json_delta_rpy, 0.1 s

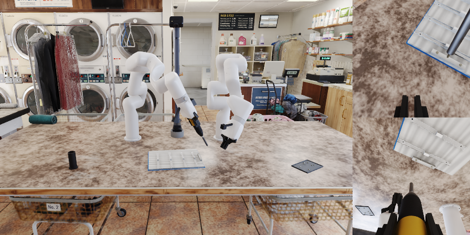R 464 91 252, -20 45 -87, -86 -51 -6, 36. L 427 274 101, 25 -50 -83, -82 -57 10, 7. Camera 1715 -6 627, -96 0 -27, 0 100 0

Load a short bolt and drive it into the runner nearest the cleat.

{"right": {"position": {"x": -12.9, "y": 0.0, "z": -1.4}, "rotation": {"roll": -2.3, "pitch": -2.0, "yaw": 2.2}, "grip": 0.00}, "left": {"position": {"x": 1.7, "y": 11.5, "z": 0.3}, "rotation": {"roll": -0.6, "pitch": 3.7, "yaw": 6.1}}}
